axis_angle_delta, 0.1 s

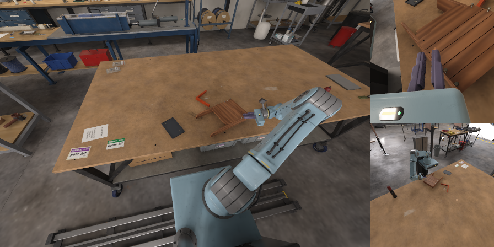R 444 -303 85, 25 94 -25, 97 -26 0, 11. Base. Camera 13 170 675, 60 -12 -79, -20 -98 0

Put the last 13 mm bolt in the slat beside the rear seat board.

position: -1.5 0.2 0.8
